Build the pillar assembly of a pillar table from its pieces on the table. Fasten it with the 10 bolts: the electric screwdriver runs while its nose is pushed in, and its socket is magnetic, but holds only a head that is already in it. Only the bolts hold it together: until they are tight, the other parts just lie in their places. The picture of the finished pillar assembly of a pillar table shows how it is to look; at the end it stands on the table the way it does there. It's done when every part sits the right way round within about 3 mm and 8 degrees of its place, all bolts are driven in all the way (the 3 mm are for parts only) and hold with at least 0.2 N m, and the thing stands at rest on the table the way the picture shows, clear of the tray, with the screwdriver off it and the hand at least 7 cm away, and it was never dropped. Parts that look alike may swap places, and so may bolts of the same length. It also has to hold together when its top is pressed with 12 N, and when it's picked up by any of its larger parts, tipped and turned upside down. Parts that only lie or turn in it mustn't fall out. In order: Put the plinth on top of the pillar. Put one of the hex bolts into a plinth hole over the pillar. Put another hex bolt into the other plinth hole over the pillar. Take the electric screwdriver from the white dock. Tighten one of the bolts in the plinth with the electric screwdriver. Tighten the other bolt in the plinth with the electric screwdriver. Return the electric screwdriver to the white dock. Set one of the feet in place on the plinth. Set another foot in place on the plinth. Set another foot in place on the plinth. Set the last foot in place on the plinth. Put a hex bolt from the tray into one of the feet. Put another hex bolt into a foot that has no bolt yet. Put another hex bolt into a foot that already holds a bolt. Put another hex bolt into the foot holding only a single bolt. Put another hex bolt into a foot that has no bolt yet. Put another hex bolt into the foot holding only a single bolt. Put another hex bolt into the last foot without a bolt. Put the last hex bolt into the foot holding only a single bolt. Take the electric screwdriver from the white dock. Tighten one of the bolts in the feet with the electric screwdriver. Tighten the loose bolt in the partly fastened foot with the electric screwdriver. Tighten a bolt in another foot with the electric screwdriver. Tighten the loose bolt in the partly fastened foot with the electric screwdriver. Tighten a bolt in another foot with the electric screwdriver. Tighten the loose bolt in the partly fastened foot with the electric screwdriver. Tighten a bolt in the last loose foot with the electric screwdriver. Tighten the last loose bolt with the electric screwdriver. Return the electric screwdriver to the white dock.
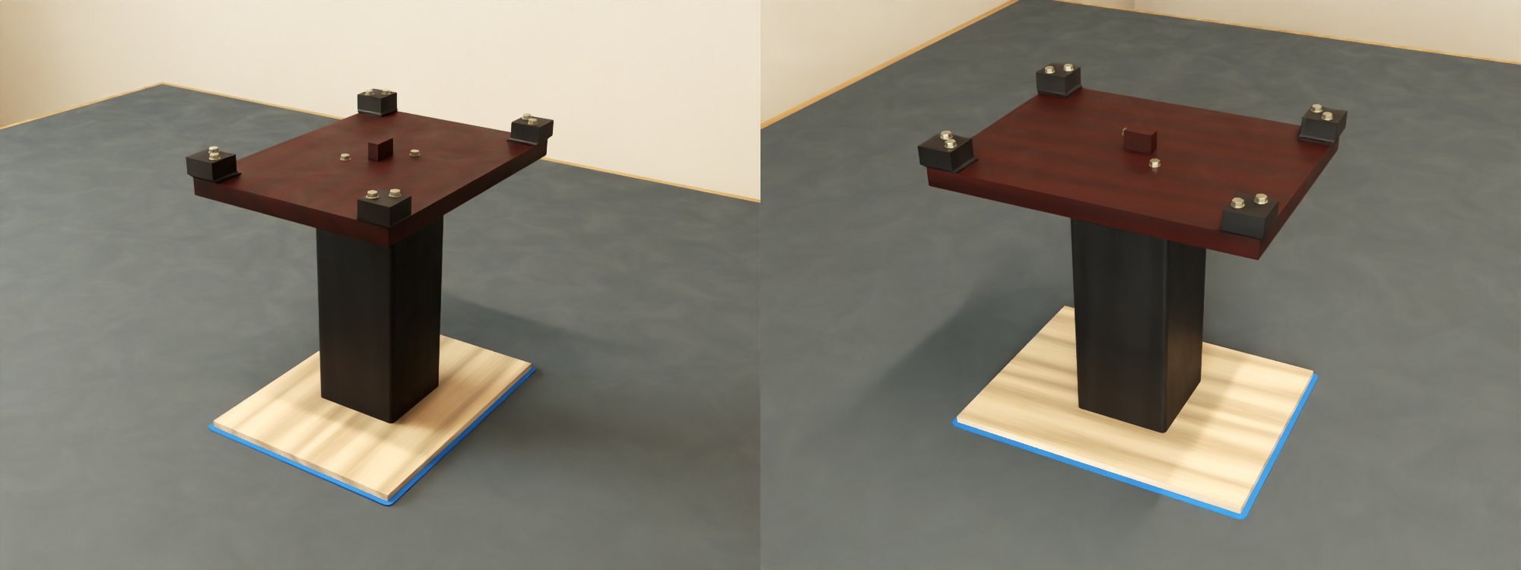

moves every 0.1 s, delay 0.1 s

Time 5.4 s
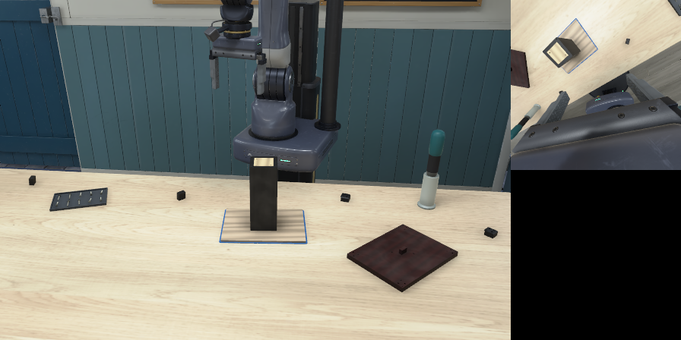C525 R488577535499600500408499538110e511502615

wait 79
B498500506
B495500521
R500499501 B490500538
B487501550
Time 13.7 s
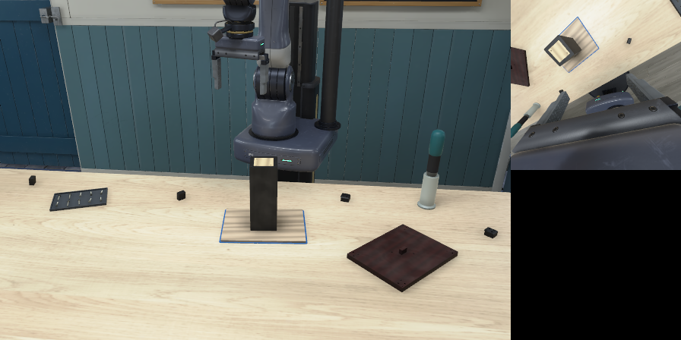C525 R491578535499600500406499535110e512502615

B486501553
B488500547
B492500533
B498501515
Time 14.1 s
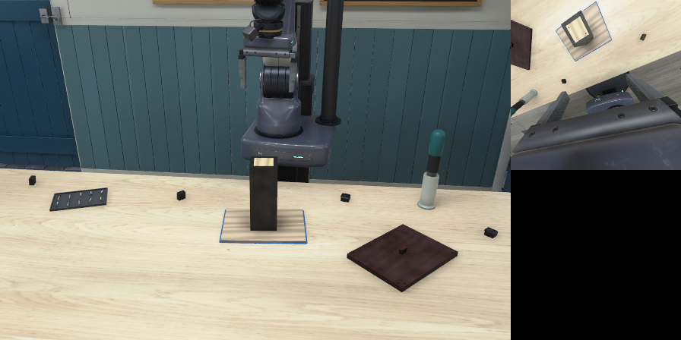C525 R507577538499600500402499521110e516502620

B507509511
B516519521
R502501498 B522527529
B520525526
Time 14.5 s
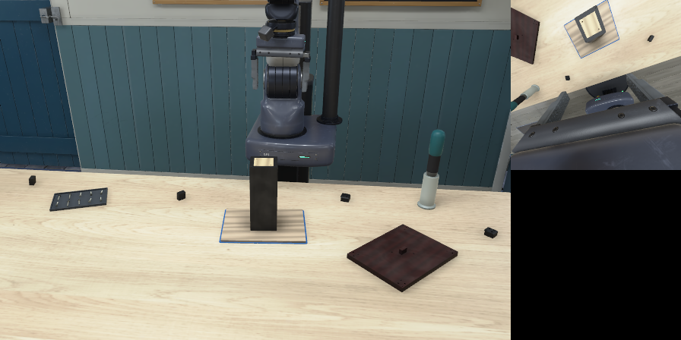C525 R516577534499600500401499515110e520502617

B512515516
hold
hold
hold
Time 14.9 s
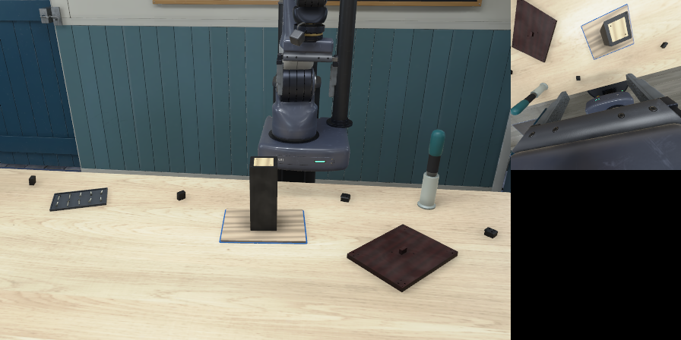C525 R528578527498600500401498510110e528502610

hold
hold
hold
hold
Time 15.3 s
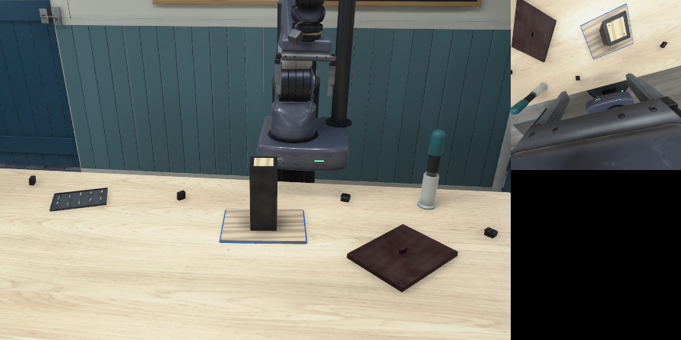C525 R527577527499600500401499510110e527502610

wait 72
R499503496
R497506491
R495513483
R493521475
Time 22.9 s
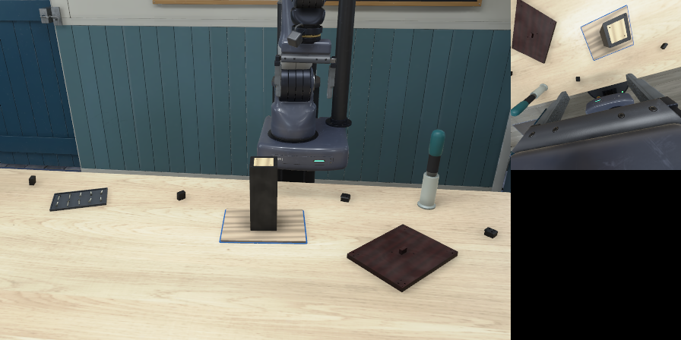C525 R527579525499600500401499510110e527502608

R490527467
R487528462
R488531459500501499500
R491533459
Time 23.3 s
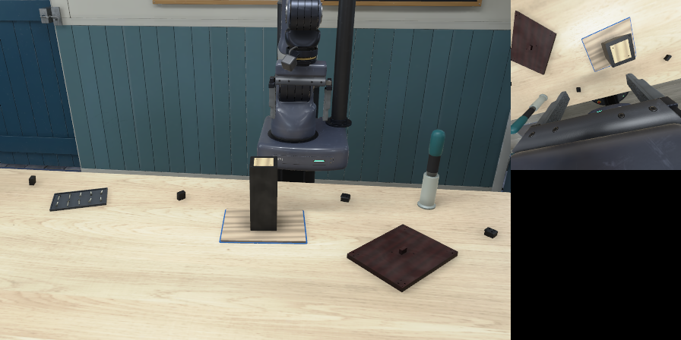C525 R523590512499600500401499510110e526504591

R491530463
R489525469
R490518478
R494510487
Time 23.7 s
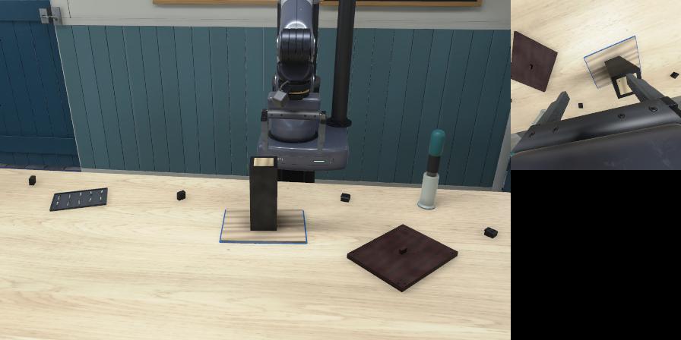C525 R519603495500600501401500511110e524511572

R498504494499500500500
hold
hold
hold
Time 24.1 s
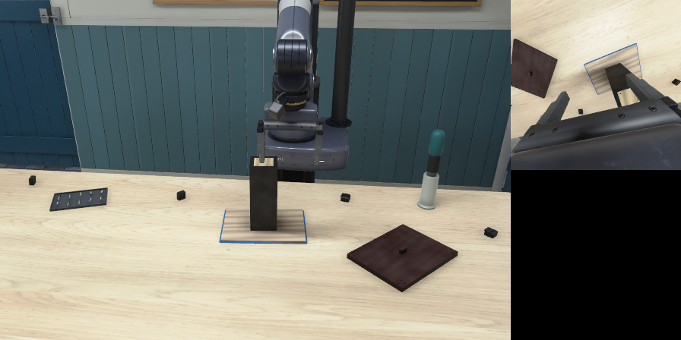C525 R517606491500600500401500511110e524513568

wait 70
R500500501500500500460
R503502500500502500460
R508505499500503500460
R518511497500506500460
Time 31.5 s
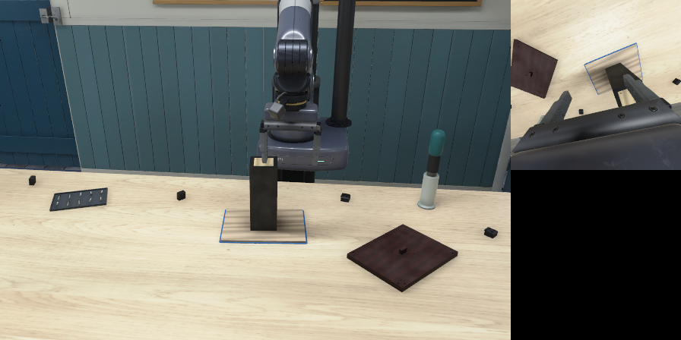C525 R518606491500600500401500512096e524513568

R527517494500509500460
R533521492500512500460
R536523490500514500460
R539524490500514500466
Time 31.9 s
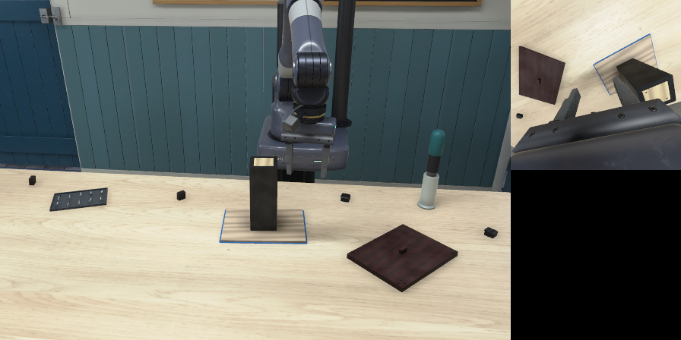C525 R529614488500600500403499525060e528516563

R540525490499514500500
R542525491499515499500
R542525492500515499500
R542524490500514500500
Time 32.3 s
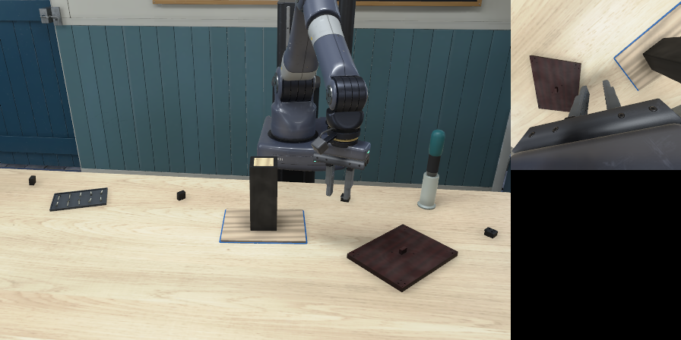C525 R547625484500600500411500546026e536522555

R541524488500514500500
R540525488500514499500
R539526489500514499500
R538526491499513500500
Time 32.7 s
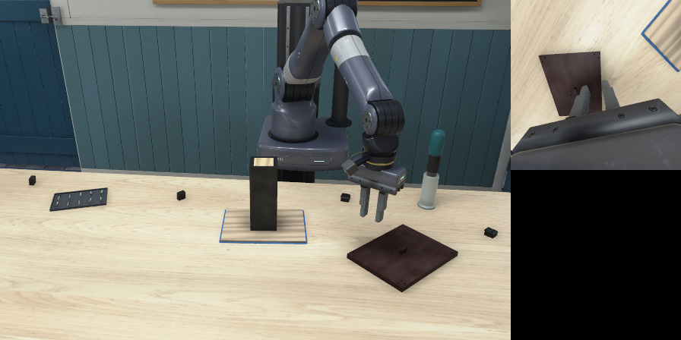C525 R565636479500600501423499564026e546532547

R534524494499512500500
R526521496500510500500
R515516497500506499500
R507510500499503499500
